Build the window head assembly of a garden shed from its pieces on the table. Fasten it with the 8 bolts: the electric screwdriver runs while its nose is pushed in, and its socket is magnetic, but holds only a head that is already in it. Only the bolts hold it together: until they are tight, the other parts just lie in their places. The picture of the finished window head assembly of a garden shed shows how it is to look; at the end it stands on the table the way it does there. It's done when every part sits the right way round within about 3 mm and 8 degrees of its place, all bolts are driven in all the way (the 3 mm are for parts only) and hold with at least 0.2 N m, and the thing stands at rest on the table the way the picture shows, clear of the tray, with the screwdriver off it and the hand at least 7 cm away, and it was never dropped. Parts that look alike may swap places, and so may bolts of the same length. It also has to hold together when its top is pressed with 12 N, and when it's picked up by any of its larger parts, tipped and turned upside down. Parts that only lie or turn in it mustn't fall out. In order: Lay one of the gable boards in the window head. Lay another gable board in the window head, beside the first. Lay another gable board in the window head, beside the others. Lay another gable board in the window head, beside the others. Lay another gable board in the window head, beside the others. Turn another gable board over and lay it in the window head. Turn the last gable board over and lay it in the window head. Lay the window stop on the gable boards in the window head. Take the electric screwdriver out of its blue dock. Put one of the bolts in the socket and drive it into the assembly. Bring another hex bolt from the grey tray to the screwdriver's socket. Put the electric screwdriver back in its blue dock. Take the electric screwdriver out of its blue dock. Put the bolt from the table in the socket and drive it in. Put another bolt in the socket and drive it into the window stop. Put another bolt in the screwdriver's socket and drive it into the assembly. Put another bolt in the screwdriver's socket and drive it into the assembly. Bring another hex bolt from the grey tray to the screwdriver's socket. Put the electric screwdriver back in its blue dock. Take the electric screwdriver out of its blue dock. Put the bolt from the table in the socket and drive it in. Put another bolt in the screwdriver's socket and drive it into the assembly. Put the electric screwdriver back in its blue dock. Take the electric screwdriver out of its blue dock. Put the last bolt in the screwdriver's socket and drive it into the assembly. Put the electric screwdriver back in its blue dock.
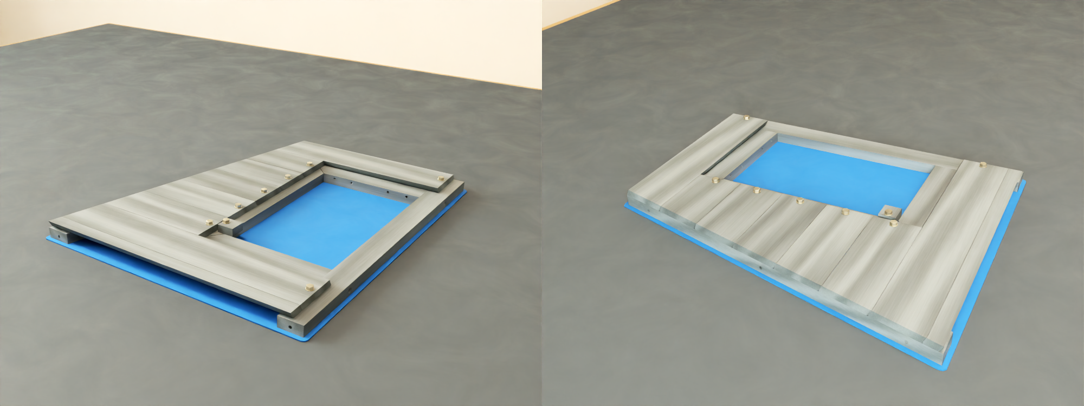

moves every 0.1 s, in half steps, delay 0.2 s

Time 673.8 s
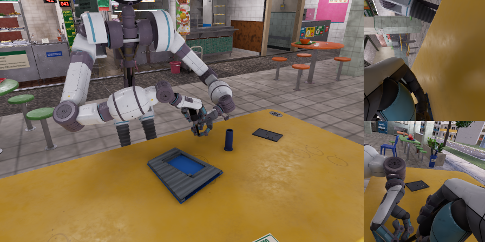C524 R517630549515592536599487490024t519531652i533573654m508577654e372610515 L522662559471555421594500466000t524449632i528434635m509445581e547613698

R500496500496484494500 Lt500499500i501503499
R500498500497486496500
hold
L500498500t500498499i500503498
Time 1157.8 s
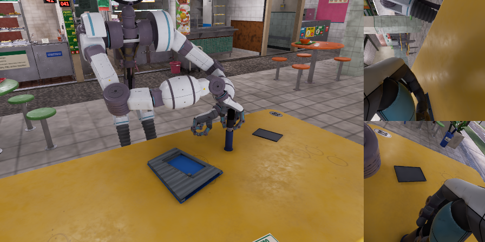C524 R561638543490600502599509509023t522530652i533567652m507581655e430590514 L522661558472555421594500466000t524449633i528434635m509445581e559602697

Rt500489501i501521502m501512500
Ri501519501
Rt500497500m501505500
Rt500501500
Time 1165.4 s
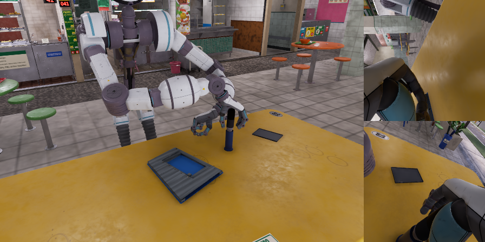C524 R562637540492600504599507510049t522526653i533595654m509596654e428590514 L522661558472555421594500466000t524449633i528434635m509445581e559602697

R502508501t499490502i501505501
R504508500t499488502
Rt500494501
R500502500t500498500
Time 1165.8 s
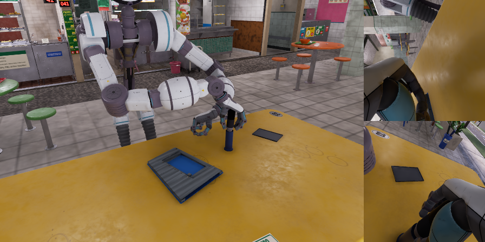C524 R562639540492600504599507510052t521521654i534594655m509593654e428591514 L522661558472555421594500466000t524449633i528434635m509445581e559602697

hold
R500504500t500502499i500499500m500499500
Ri500495500m500495500
hold
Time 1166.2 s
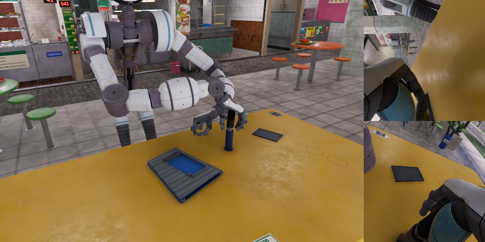C524 R561639540492600503599507510054t521519654i534594655m509594654e428591514 L522661558472555421594500466000t524449633i528434635m509445581e559602697

Ri500495500m500495500
Ri500495500m500495500
Ri500495500m500495500
Ri500495500m500495500
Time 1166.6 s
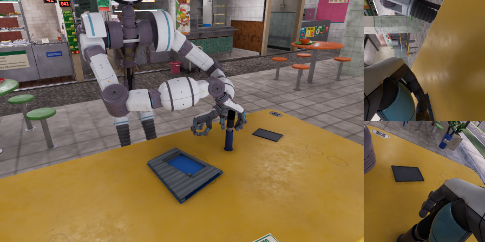C524 R562639540492600503599507510047t522521653i534589655m509588654e428591514 L522661558472555421594500466000t524449633i528434635m509445581e559602697

Ri500495500m500495500
Ri500495500m500495500
Ri500495500m500495500
Ri500495500m500495500
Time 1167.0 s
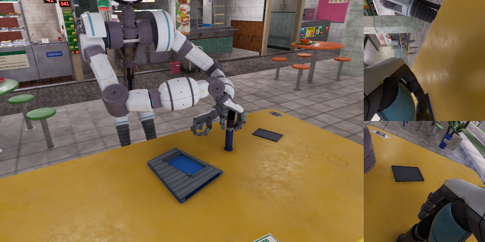C524 R562639540492600503599507510040t521521653i534581655m509581654e428591514 L522661558472555421594500466000t524449633i528434635m509445581e559602697

Ri500495500m500495500
Ri500495500m500495500
Ri500495500m500501500
Rt501514499i499495498m500495498
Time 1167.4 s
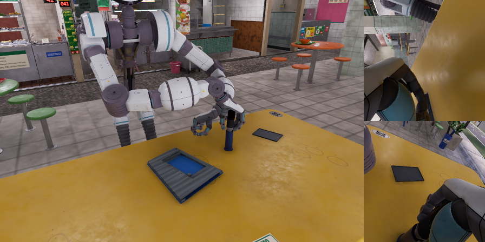C524 R562639540493600503599507510035t521521653i534576655m509576655e428591514 L522661558472555421594500466000t524449633i528434635m509445581e559602697

R498504499t502527495i498490496m499490495
Rt503536490i497484493m499483492
R499504497t502530491
R501504498t502531491i497481493m499481492
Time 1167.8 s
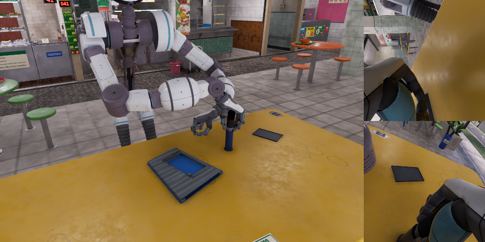C524 R562639540493600503599507510025t522529652i534574654m509575654e428591514 L522661559472555421594500466000t524449633i528434635m509445581e559602697

Rt502531491
R501506498
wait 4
Rt502532490
hold
Re507616598
hold
R496502498m498483492e504560553
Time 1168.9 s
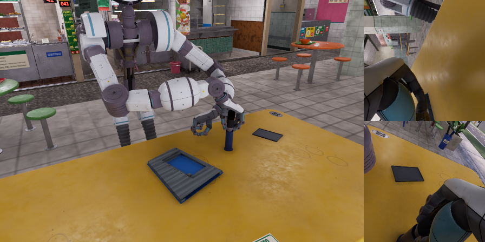C524 R562639540493600503599507510025t522528653i534573654m509574654e429597519 L522661558472555421594500466000t524449633i528434635m509445581e559602697

R501496498t503533490i497483494m498483492e504496497
R501484498e503470475
R502468496
R501446498
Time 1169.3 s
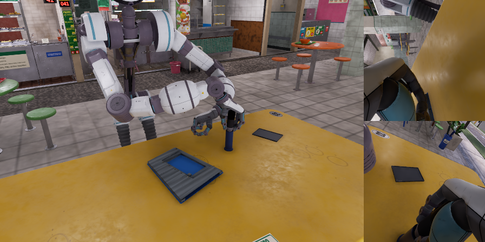C524 R562639540493600503599507510024t522529653i534573655m508574655e429603523 L522661558472555421594500466000t524449633i528434635m509445581e559602697

R501432503e510470483
R503420504e512456475
R505416503e513436462
R502418501t502533490e513436464
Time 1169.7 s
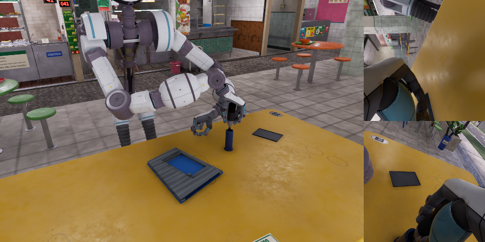C524 R562625540493600503599507510024t522529653i535573655m508574655e431596519 L522661558472555421594500466000t524449633i528434635m509445581e559602697

R499420502
R497436501
R498456499
R498478499
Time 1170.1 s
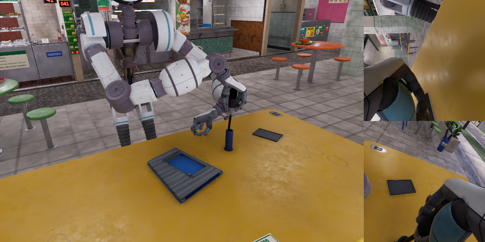C524 R562609540493600503599507510024t522529653i535573655m508574655e434585514 L522661558472555421594500466000t524449633i528434635m509445581e559602697

hold
hold
Rm500482491
hold
hold
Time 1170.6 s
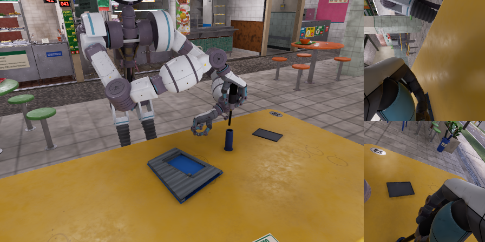C524 R562606540492600504599507510023t522530653i535571654m508574655e434584513 L522661558472555421594500466000t524449633i528434635m509445581e559602697

hold
hold
hold
hold
hold
hold
Ri496485493
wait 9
R496498500501498498500t501532490
R488496501499494497500
R476492504499488493500
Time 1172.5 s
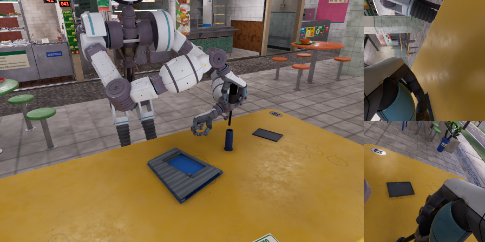C524 R562606540492600504599507510023t522530653i534572654m508574655e434585513 L522661558472555421594500466000t524449633i528434635m509445581e559602697

R468488507498482490500
R457482511497474488500e454508480
R449476514496470485500
R444478511498468486500
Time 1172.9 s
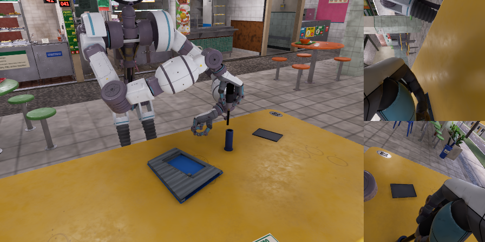C524 R556604541500600501597500524023t522530653i534572654m508574655e426587510 L522661558472555421594500466000t524449633i528434635m509445581e559602697

R440484509501466489500
R438488504502466490500
R436496501502466490500
R433506497504464491500
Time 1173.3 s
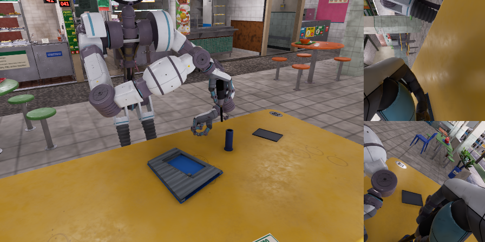C524 R545601543509600500590492544023t522530653i534572654m508574655e414590507 L522661558472555421594500466000t524449633i528434635m509445581e559602697

R433514497506464492500
R436518494506466492500
R438520495507466494500
R443520493507466494500
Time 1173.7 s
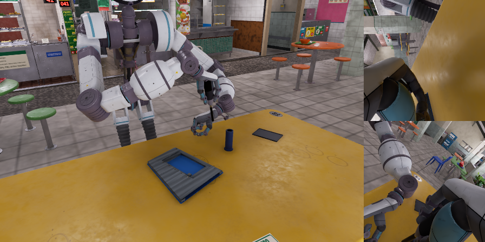C524 R529604543517598507572483567023t522530653i534572654m508574655e400595506 L522661558472555421594500466000t524449633i528434635m509445581e559602697

R450524494510464494500
R457526497512464494500
R463528498512466494500
R472530502509468495500
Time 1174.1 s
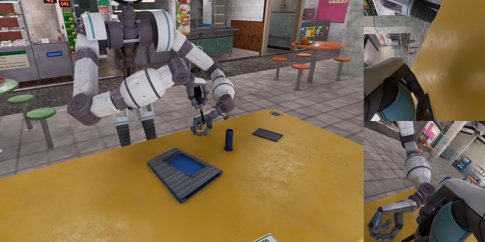C524 R519608542520597516554475581023t522530653i534572654m508574655e393600508 L522661558472555421594500466000t524449633i528434635m509445581e559602697

R481534507509470495500m500482490
R491532509507480499500
R500530509504490502500
R503520508m498482491e504502502
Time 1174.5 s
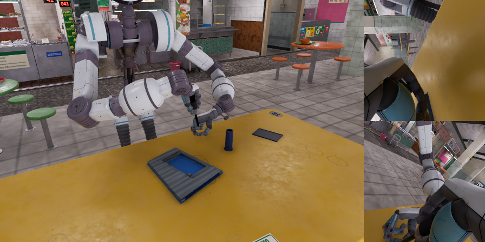C524 R514615544520594527533467588023t522530653i534572654m509575655e393604511 L522661558472555421594500466000t524449633i528434635m509445581e559602697

R502510505
hold
Rm500481490
R500498500m500481490
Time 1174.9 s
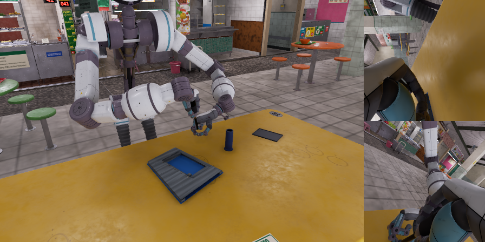C524 R514619545518594529531467589023t521530652i534572654m508575655e393604511 L522661558472555421594500466000t524449633i528434635m509445581e559602697

hold
Rm498482491
hold
hold
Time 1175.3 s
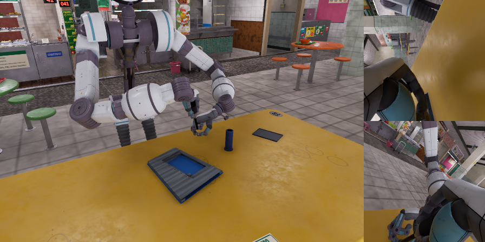C524 R514619545518594529531467589023t521530653i534571654m510575655e393604511 L522661558472555421594500466000t524449633i528434635m509445581e559602697

Rm499481490
hold
R499500502
R498506504i496485494
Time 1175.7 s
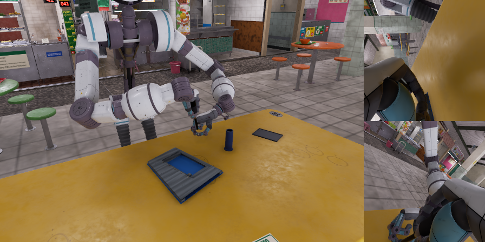C524 R514619545518594529531467589023t521530653i534571654m510575655e393604511 L522661558472555421594500466000t524449633i528434635m509445581e559602697

R499516506
R502522510
R506526512498500499500
R506524512
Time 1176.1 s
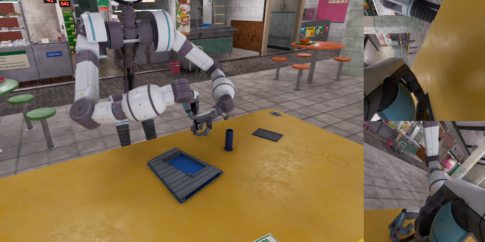C524 R514622546518594529531467589023t521530653i534572654m511575655e393606513 L522661558472555421594500466000t524449633i528434635m509445581e559602697

R503520508t502532490i497485494
R502516505
R502512505
R501506503 L500498500
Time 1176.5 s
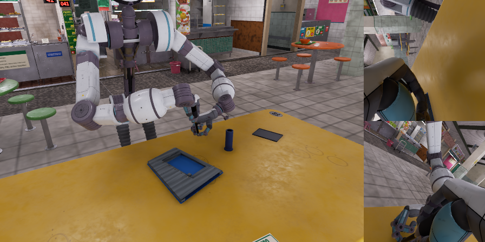C524 R515628548519594528531467589023t521530653i534572654m511575655e393608515 L522661558472555421594500466000t524449633i528434635m509445581e559602697

R500502500
hold
R500498500m497481490
hold
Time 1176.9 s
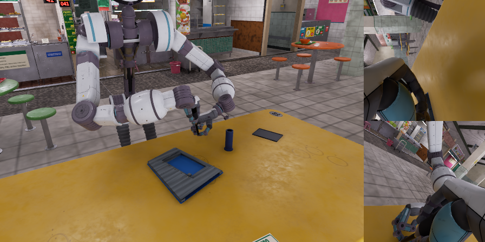C524 R516629549519594528531467589023t521530653i534572654m511575655e393609515 L522661558472555421594500466000t524449633i528434635m509445581e559601697

Rt503532490
hold
R499498502
R499500502
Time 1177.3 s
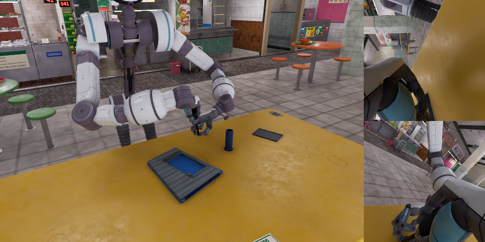C524 R516629549519594528531467589023t522530653i534572654m509575655e393609515 L522661558472555421594500466000t524449633i528434635m509445581e559602697

hold
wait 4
Rm499480490
R500500500
R502500501
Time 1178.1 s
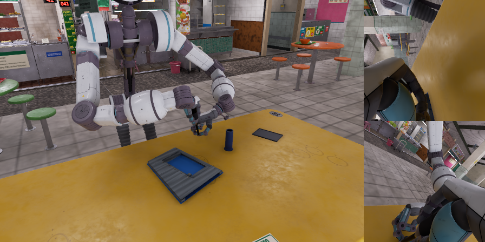C524 R516629549519594528531467589023t522530653i534572654m509575655e393609515 L522661558472555421594500466000t524449633i528434635m509445581e559602697

R501500503m498481490
hold
hold
hold
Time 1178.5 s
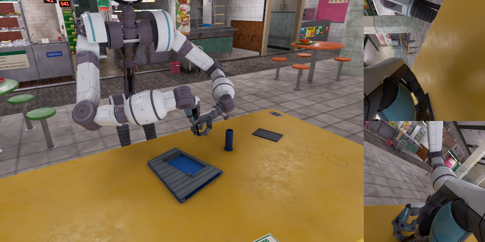C524 R516629549519594528531467589023t522530653i534572654m510575655e393609515 L522661558472555421594500466000t525449633i528434635m509445581e559602697

hold
R500498500
R499494497
R497492496
R496492498
R496496503
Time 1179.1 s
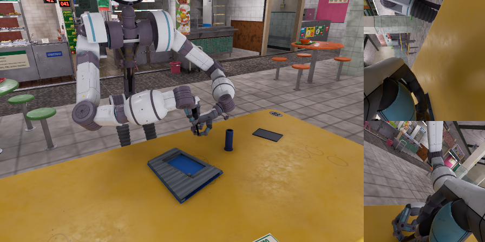C524 R516629549519594528531467589023t522530653i534572654m510575655e393609515 L522661558472555421594500466000t525449633i528434635m509445581e559602697

R498500504m498480490
R499504502
R500504500
R501502498
